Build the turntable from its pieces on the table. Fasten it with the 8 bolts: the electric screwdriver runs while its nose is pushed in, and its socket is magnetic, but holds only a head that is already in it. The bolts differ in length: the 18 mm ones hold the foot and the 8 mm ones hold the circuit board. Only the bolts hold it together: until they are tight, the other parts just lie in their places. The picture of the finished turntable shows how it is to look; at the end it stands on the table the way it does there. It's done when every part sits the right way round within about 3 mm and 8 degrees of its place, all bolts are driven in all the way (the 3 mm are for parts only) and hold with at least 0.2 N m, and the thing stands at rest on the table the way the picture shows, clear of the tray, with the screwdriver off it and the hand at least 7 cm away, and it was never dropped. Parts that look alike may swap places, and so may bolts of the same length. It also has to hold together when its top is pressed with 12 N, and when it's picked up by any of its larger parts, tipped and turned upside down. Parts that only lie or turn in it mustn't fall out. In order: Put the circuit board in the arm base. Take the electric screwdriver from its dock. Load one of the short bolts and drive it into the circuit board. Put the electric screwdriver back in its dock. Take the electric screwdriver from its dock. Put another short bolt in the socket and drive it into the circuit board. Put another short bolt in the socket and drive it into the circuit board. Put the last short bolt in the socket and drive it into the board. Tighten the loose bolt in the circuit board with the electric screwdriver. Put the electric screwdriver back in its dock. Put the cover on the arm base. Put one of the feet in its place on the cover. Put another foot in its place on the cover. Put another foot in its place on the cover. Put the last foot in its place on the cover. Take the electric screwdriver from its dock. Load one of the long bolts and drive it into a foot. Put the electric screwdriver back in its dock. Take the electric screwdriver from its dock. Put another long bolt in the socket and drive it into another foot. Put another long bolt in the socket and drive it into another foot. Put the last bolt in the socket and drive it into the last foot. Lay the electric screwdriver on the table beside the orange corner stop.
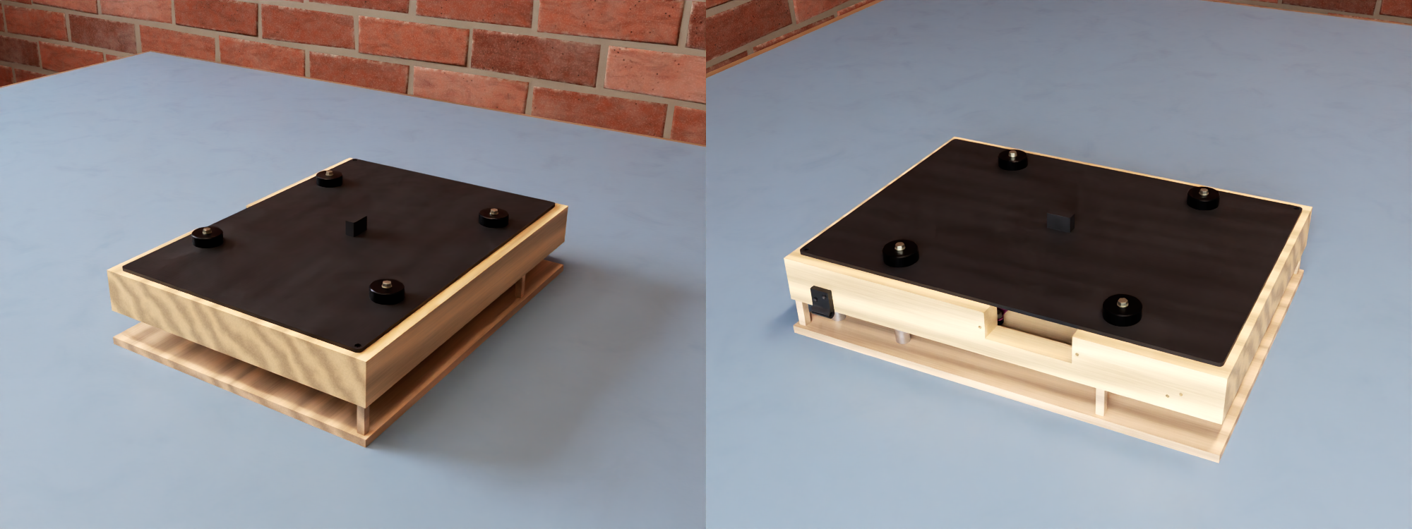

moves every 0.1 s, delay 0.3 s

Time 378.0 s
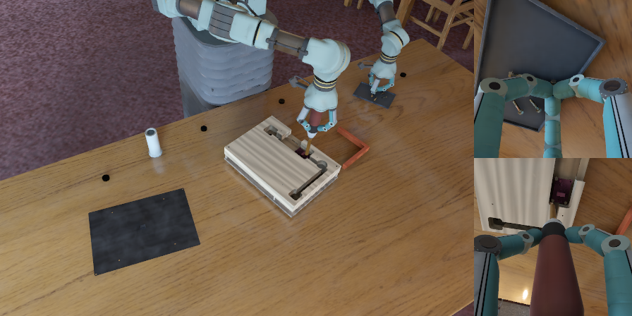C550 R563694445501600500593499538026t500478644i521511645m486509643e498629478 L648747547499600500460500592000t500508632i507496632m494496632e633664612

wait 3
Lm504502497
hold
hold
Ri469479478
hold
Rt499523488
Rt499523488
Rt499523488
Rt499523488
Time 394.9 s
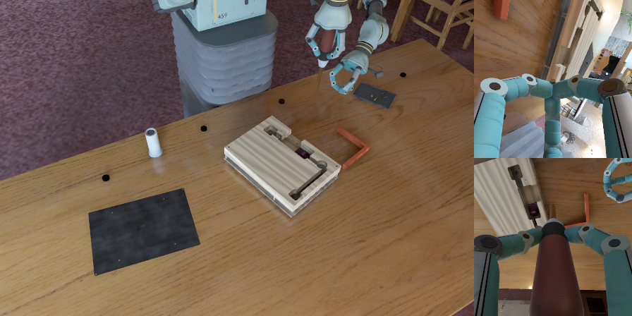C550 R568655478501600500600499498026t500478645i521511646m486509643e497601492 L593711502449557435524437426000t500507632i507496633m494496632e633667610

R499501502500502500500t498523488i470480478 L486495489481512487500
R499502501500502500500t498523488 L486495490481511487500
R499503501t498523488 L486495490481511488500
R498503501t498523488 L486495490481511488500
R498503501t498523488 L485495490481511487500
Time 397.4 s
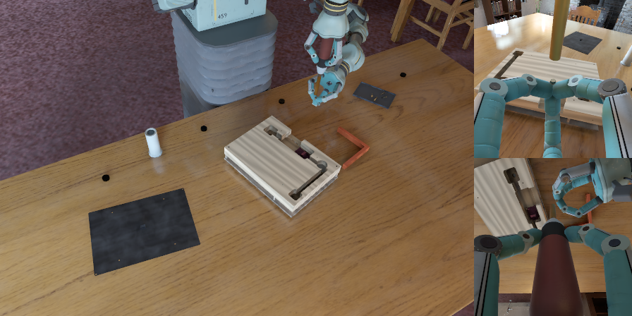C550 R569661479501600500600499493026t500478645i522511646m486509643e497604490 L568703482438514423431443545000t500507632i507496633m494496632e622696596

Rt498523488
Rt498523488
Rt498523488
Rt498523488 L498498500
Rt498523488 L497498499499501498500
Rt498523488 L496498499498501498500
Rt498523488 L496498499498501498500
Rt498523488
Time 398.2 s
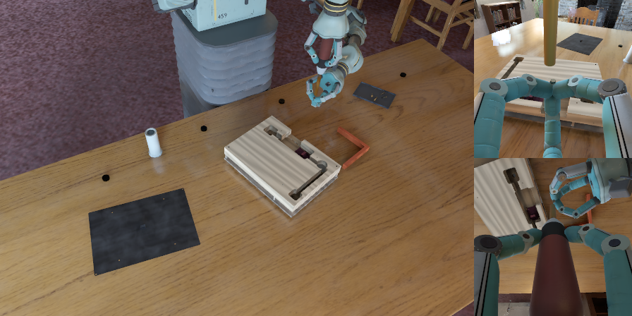C550 R569661479501600500600499493026t500478645i522511646m486509643e497604489 L567702481437512423430448549000t500507632i507496633m494496632e621699595

Rt498523488i470481478
Rt498523488
Rt498523488 L499498501
Rt498523488
Rt498523488
Rt498523488
Rt498523488
Rt498523488
Rt498523488
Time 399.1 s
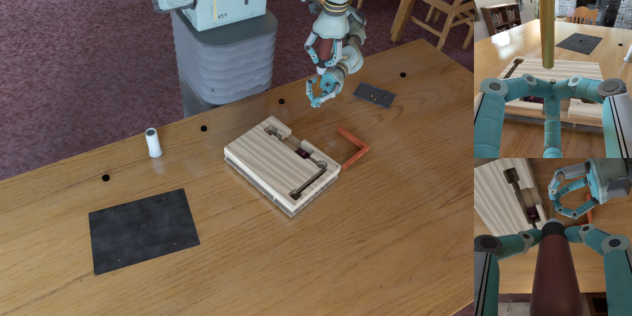C550 R569661479501600500600499493026t500478645i521511646m486509643e497604489 L566702481437512423430450550000t500507632i507496633m494496632e620699594

Rt498523488
Rt498523488
Rt498523488
Rt498523488
Rt498523488
Rt498523488
Rt498523488
Rt498523488
Rt498523488
Rt498523488
Rt498523488
Rt498523488
Rt498523488
Rt498523488
R497499502500499500500t498523488
R497502505500497500500t498523488
R497504506500495500500t498523488
R497506506500495500500t498523488
R497506504t498523488
R498506502500498500500t498523488
R498504501t498523488
Rt498523488
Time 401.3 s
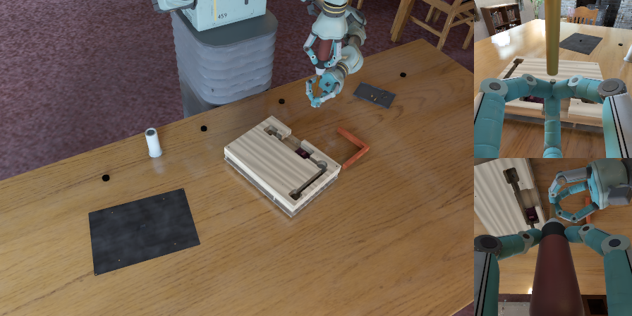C550 R568663480501600500600499498026t500478645i521511646m486509643e496604489 L566702481437512423430450550000t500507632i507496633m494496632e620699594

Rt498523488
R498498501t498523488
Rt498523488
Rt498523488
Rt498523488
Rt498523488
Rt498523488
Rt498523488
Rt498523488
Rt498523488
Rt498523488
Rt498523488
Rt498523488
Rt498523488
R498499501t498523488m525485482
R498501501t498523488
Rt498523488
R498500500t498523488
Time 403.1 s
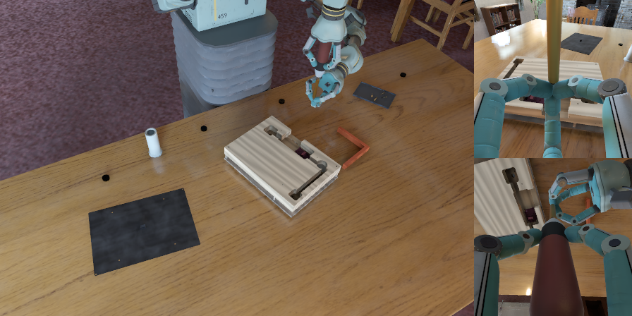C550 R568665480501600500600499499026t500478645i521511646m486509643e496605488 L566702481437512423430450550000t500507632i507496633m494496632e620699594

Rt498523488
Rt498523488
R498497501t498523488
R498495501t498523488
R498491501t498523488
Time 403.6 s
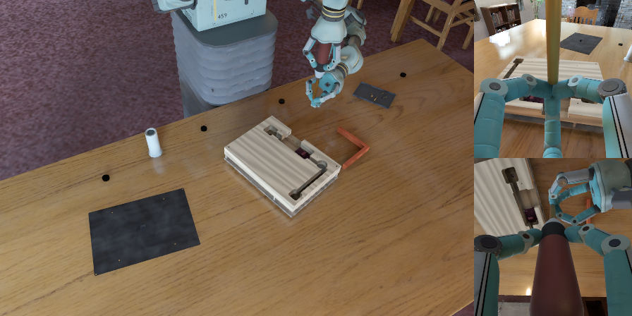C550 R568666480501600500600499499026t500478645i521511646m486509643e496606488 L566702481437512423430450550000t500507632i507496633m494496632e620699594

R498488501t498523488
R497484501t498523488
R497482501t498523488 Li496504497
R497481501t498523488
R497482501t498523488
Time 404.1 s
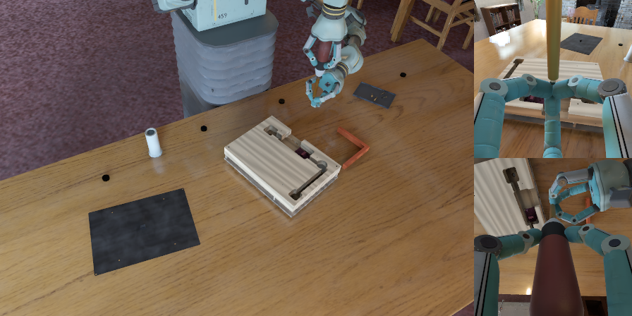C550 R568664480501600500600499499026t500478645i521511646m486509643e496605488 L566702481437512423430450550000t500507632i507496633m494496632e620699594

R498486501t498523488
Rt498523488
Rt498523488
Rt498523488
Rt498523488
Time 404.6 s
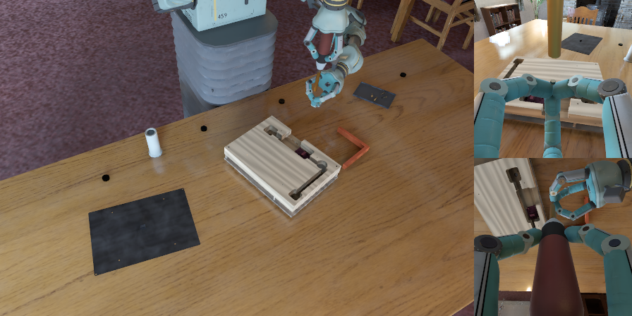C550 R568658480501600500600499499026t500478645i521511646m486509643e496602491 L566702481437512423430450550000t500507632i507496633m494496632e620699594

Rt498523488
Rt498523488
Rt498523488i470482479
Rt498523488
Rt498523488
Rt498523488
Rt498523488
Rt498523488
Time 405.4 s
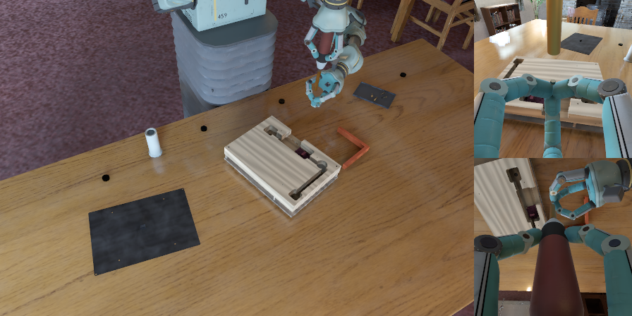C550 R568657480501600500600499499026t500478645i521511646m486509643e497602491 L566702481437512423430450550000t500507632i507496633m494496632e620699594

Rt498523488
Rt498523488
Rt498523488i471481479
Rt498523488m526486482
Rt498523488
Rt498523488
Rt498523488
Rt498523488
Rt498523488
Rt498523488
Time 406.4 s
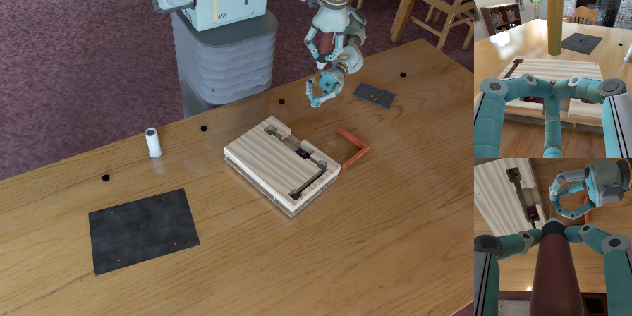C550 R568657480501600500600499499026t500478645i522511646m487509643e497602491 L566702481437512423430450550000t500507632i507496633m494496632e620699594

Rt498523488
Rt498523488 Lt500497498
Rt498523488i470482479
Rt498523488
Rt498523488
Rt498523488 Li496504497
Rt498523488m525485482
Rt498523488
Rt498523488
Rt498523488
Rt498523488
Rt498523488m525485481
R498499501t498523488
R498504501500499499500t498523488
R498510500500497499500t498523488
R498516500t498523488
R498519500500497500500t498523488
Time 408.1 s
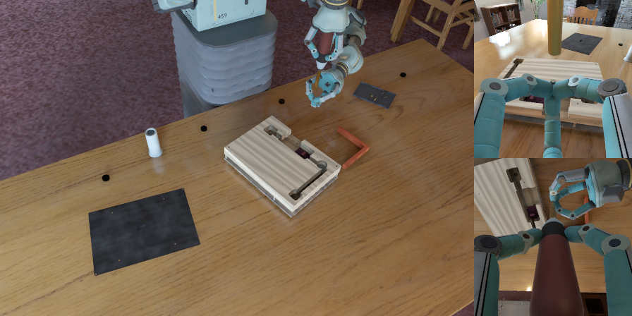C550 R568658480501600500600499499026t500478645i522511646m486509643e497602491 L566702481437512423430450550000t500507633i507496633m494496632e620699594

R498515501t498523488
R498509501t498523488
R498503501t498523488
Rt498523488
Rt498523488
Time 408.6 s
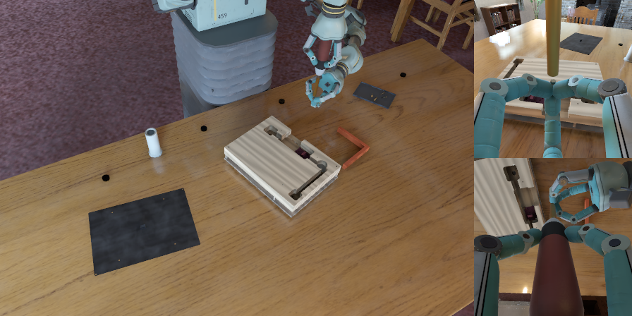C550 R568664480502600500600498503026t500478645i522511646m486509643e496605488 L566702481437512423430450550000t500507633i507496633m494496632e620699594

Rt498523488
Rt498523488
Rt498523488
Rt498523488
Rt498523488i470483479m525484481
Rt498523488
Rt498523488
Rt498523488i470482479
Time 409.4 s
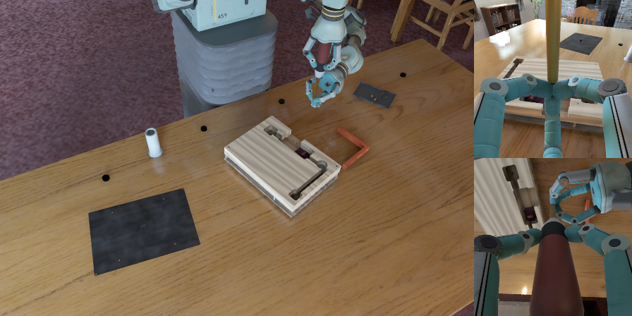C550 R568665480501600500600499503026t500478645i522511646m486509643e496605488 L566702481437512423430450550000t500507633i507496633m494496632e620699594

Rt498523488 Li496505497
Rt498523488m526485481
Rt498523488
R498499501t498523488
R498500501t498523488
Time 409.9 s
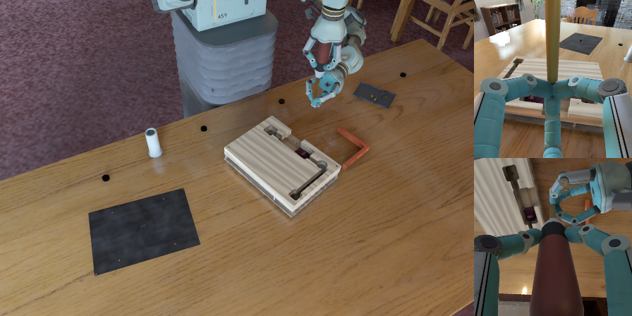C550 R568665480501600500600499503026t500478645i521511646m486509643e496605488 L566702481437512423430450550000t500508633i507496633m494496632e620699594

R498502501t498523488
Rt498523488
Rt498523488
Rt498523488
R497498501t498523488
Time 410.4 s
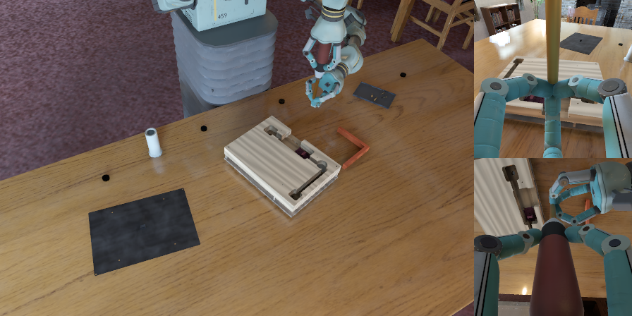C550 R568666480501600500600499503026t500478645i521511646m486509643e496606488 L566702481437512423430450550000t500508633i507497633m494496632e620699594

R497496501t498523488
R497493501t498523488
R498490501t498523488
R498486501t498523488 Li496504496
R499483502t498523488
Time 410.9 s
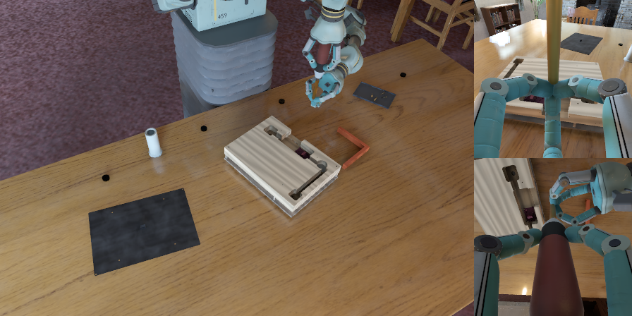C550 R568666480501600500600499503026t500478645i521511646m486509643e496606487 L566702481437512423430450550000t500508633i507497633m494496632e620699594

R499482502t498523488i471482479
R499482502t498523488
R498484501t498523488
R498489501t498523488
Rt498523488
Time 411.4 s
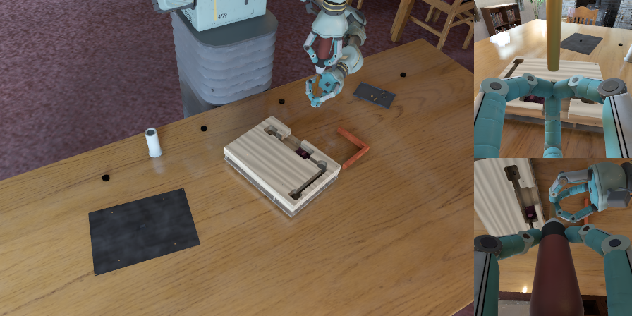C550 R568661480501600500600499503026t500478645i522511646m486509643e496604489 L566702481437512423430450550000t500508633i508497633m494496632e620699594

Rt498523488
Rt498523488
Rt498523488
Rt498523488
Rt498523488
Rt498523488
Rt498523488
Rt498523488
Rt498523488
Rt498523488
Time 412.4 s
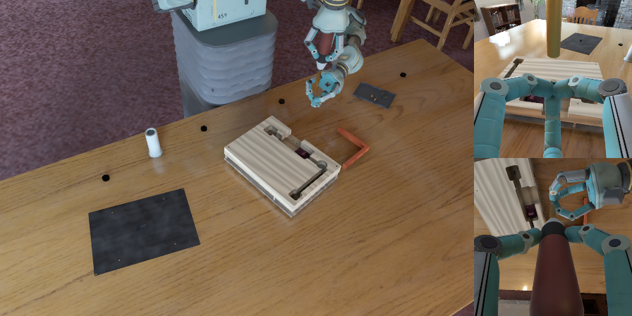C550 R568658480501600500600499503026t500478645i522511646m486509643e496602491 L566702481437512423430450550000t500508633i508497633m494496632e620699594

Rt498523488
Rt498523488
Rt498523488
Rt498523488
Rt498523488
Rt498523488
Rt498523488
Rt498523488
Rt498523488
Rt498523488
Rt498523488 Lt500497498
Rt498523488
Rt498523488
Rt498523488
Rt498523488 Li495504496
Rt498523488
Rt498523488
Rt498523488
Rt498523488
Rt498523488
Rt498523488
Rt498523488
Rt498523488
Rt498523488
Rt498523488
Rt498523488
Rt498523488
Rt498523488
Rt498523488
Rt498523488
Rt498523488
Rt498523488
Rt498523488
Rt498523488
Rt498523488
Rt498523488
Rt498523488
Rt498523488
Rt498523488
Rt498523488
Rt498523488
Rt498523488
Rt498523488 Lt500497499
Rt498523488
Rt498523488
Rt498523488
Rt498523488
Rt498523488
Rt498523488 Li495504495
Rt498523488
Rt498523488
Rt498523488
Rt498523488
Rt498523488
Rt498523488
Rt498523488
Rt498523488
Rt498523488
Rt498523488
Rt498523488
Rt498523488
Rt498523488
Rt498523488
Rt498523488
Rt498523488
Rt498523488
Rt498523488
R497497500t498523488 L502500504501500498500
R497497500500499500500t498523488 L509503509504500496500
R497496499500498500500t498523488 L517507518508500493500
R497496499500497500500t498523488 L524511526512500490500
R497496499500496500500t498523488 L531515533515500487500
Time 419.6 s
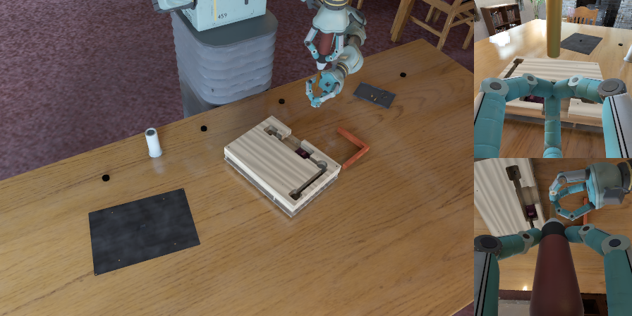C550 R568658480501600500600499503026t500478645i522511646m486509643e496602491 L566702481437512423430450550000t500507633i508497633m494496632e620699595

R496496498500495500500t498523488 L537517538518500485500
R495496497500495500500t498523488 L540517540519500484500
R494496497500495499500t498523488 L542517540519500484500
R494496497500494499500t498523488 L541518540519500484500
R495496497500494499500t498523488 L541518539520500484500
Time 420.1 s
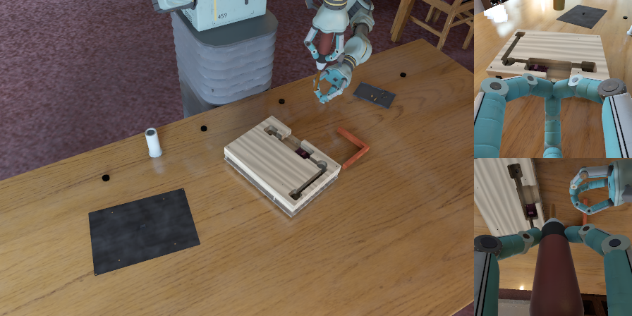C550 R568657480501600500600499507026t500478645i522511646m486509643e496602491 L577708491440532427423453542000t500507633i508497633m494496632e627687603

R495495497500493500500t498523488 L541519540520500484500
R496495497499493500500t498523488 L542519541520500484500
R495496497499493500500t498523488 L542520541519501484500
R495496497500494500500t498523488 L542520540519501484500
R495497497500494500500t498523488 L541520538520500484500i494504495
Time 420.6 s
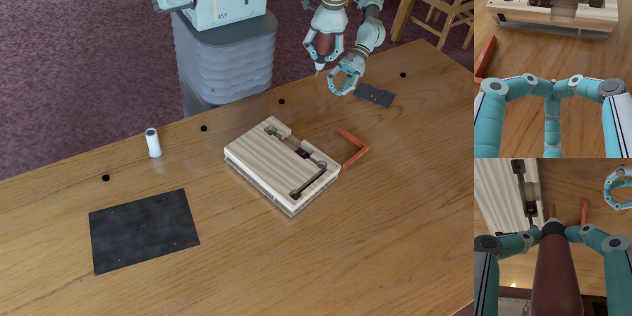C550 R567656478502600500599498515026t500478645i522511646m486509643e495601490 L594717507451563440413461531000t500507633i508497633m494496632e631672612

R496497497500495500500t498523488 L541519538520500483500
R496497497500495500500t498523488 L540520538520500483500
R496497498500495500500t498523488 L541520539519500483500
R496497498500496500500t498523488 L540521539519500484500
R497497498500496500500t498523488 L539520538519500485500
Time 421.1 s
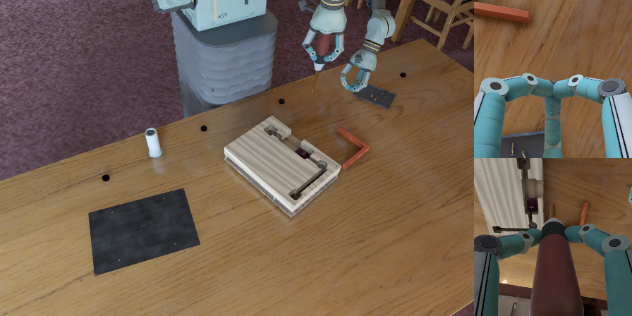C550 R566656476502600500597498524026t500478645i522511646m486509643e494601489 L612727524467585460406474522000t500507633i508497633m494496632e632665617

R497496498500496500500t498523488 L536518535518500486500
R497496498500496500500t498523488 L533515532516500487500
R497497499500497500500t498523488 L528514527514500488500
R496497500500497500500t498523488 L522513522511500490500
R496497500t498523488 L515515515508500493500
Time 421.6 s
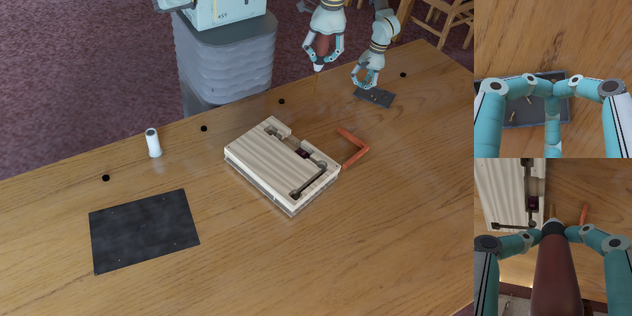C550 R565655475501600500595499530026t500478645i522511646m486509643e494601489 L629736540487598484402489518000t500507633i508497633m494496632e632663618

R496497500500498500500t498523488 L507515509
R497497500500498500500t498523488 L502516505502500498500
R497497500t498523488 L499514502
Rt498523488 L498511501
Rt498523488
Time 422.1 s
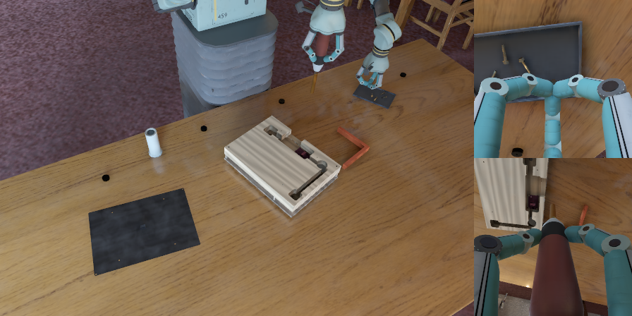C550 R564655474501600500594499534026t500478645i522511646m486509643e493601489 L639742549499600499401499517000t500507633i508497633m494496632e632664617

Rt498523488
Rt498523488
Rt498523488
Rt498523488
Rt498523488
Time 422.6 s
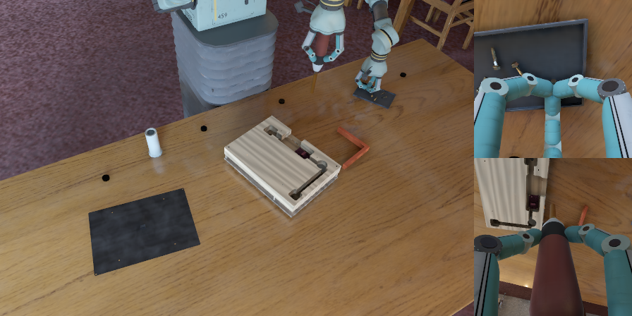C550 R564655474501600500594499535026t500478645i522511646m486509643e493601489 L639747549500600500401500517000t500507633i508497633m494496632e632666616

Rt498523488 Lt500499500i497502498m502501499
Rt498523488 Lt500501500i501500500m499500500
Rt498523488 Lt500502500i502499500m499499500
Rt498523488 Lt500503500i503498500m497499500
Rt498523488 Lt500507500i505496500m495497500
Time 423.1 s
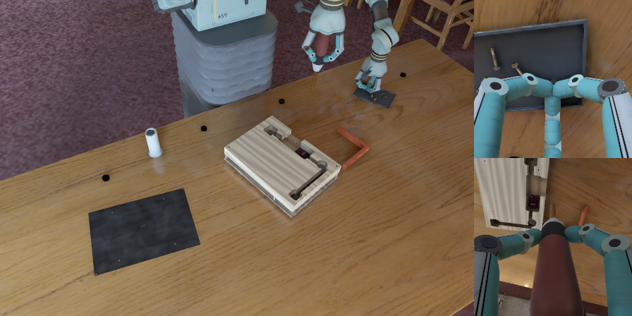C550 R564655474501600500594499535026t500478645i522511646m486509643e493601489 L639747549499600500401500517000t500507633i508497633m494496632e632666616

Rt498523488 Lt500506500m495497500
Rt498523488
Rt498523488
Rt498523488
Rt498523488 Lm499500501
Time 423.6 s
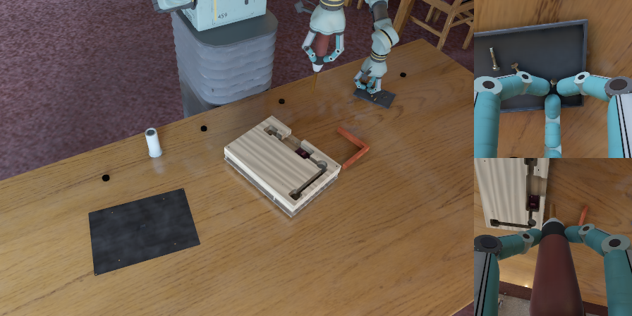C550 R564655474501600500594499535026t500478645i522511646m486509643e493601489 L639747549499600500401500517012t500514633i512493633m489493632e632666616

Rt498523488
Rt498523488 Lm499500501
Rt498523488
Rt498523488 Lm498500501
Rt498523488
Rt498523488 Lm498499501
Rt498523488
Rt498523488
Rt498523488
Rt498523488 L499496501t500499500i498501499m501500500
Rt498523488 L499487501i499500500
Rt498523488 L499476500i499500500
Rt498523488 L499466500t500497498i497502498m503502498
Rt498523488 L499464500t500495497i494504496m506504496
Rt498523488 L500468501t500495497i493504495m507504495
Rt498523488 L499476501t500501501i501499501m499499501
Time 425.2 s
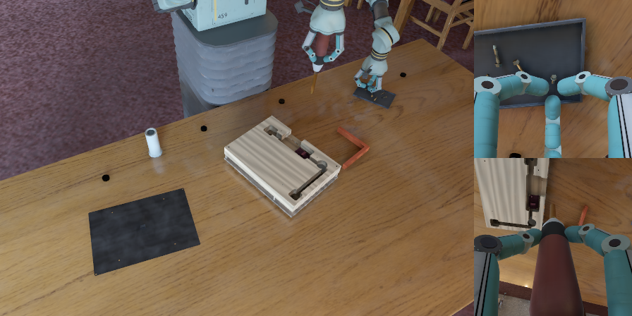C550 R564655474501600500594499535026t500478645i522511646m486509643e493601489 L639745549500600500401500517012t500514633i512493633m488493633e632665616

Rt498523488
Rt498523488
Rt498523488 Lt500501501m498499502
Rt498523488
Rt498523488
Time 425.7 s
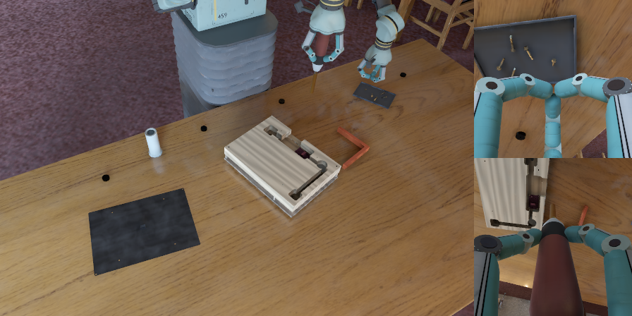C550 R564655474501600500594499535026t500478645i522511646m486509643e493601489 L639733549500600499401500517006t500512632i509495631m491494631e633661618

Rt498523488
Rt498523488
Rt498523488 L499498500
Rt498523488
Rt498523488
Rt498523488
Rt498523488
Rt498523488 L498498501
Rt498523488
Rt498523488
Rt498523488
Rt498523488
Rt498523488
Rt498523488
Rt498523488
Rt498523488
Rt498523488
Rt498523488
Rt498523488
Rt498523488
Rt498523488
Rt498523488
Rt498523488
Rt498523488
Rt498523488
Rt498523488
Rt498523488
Rt498523488
Rt498523488
Rt498523488
Rt498523488
Rt498523488
Rt498523488
Rt498523488
Rt498523488
Rt498523488
Rt498523488
Rt498523488
Rt498523488
Rt498523488
Rt498523488
Rt498523488
Rt498523488
Rt498523488
Rt498523488
Rt498523488
Rt498523488
Rt498523488
Rt498523488
Rt498523488
Rt498523488
Rt498523488
Rt498523488
Rt498523488
Rt498523488
Rt498523488
Rt498523488
Rt498523488
Rt498523488
Rt498523488
Rt498523488
Rt498523488 L499501500
Rt498523488 L498509500500503500500
Rt498523488 L498518500500505500500
Rt498523488 L497525500500507500500
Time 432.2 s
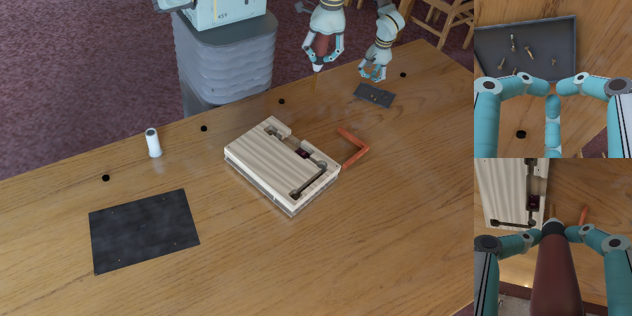C550 R564655474501600500594499535026t500478645i522511646m486509643e493601489 L639733549499600500401500517010t500513632i511494632m489493633e633660618

Rt498523488i471481479 L497526499500506500500
Rt498523488 L497524499500505500500e500507492
Rt498523488 L498519500
Rt498523488 L498514501
Rt498523488m525484481 L499510501
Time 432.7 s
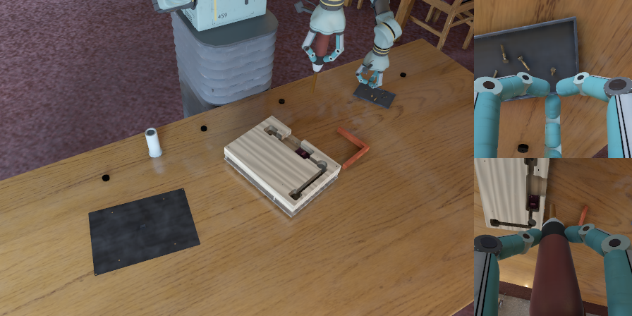C550 R564655474501600500594499535026t500478645i522511646m486509643e493601489 L638741549499600500403499523010t500513632i511494632m489493633e632663617

Rt498523488i470482479
Rt498523488
Rt498523488
Rt498523488
Rt498523488
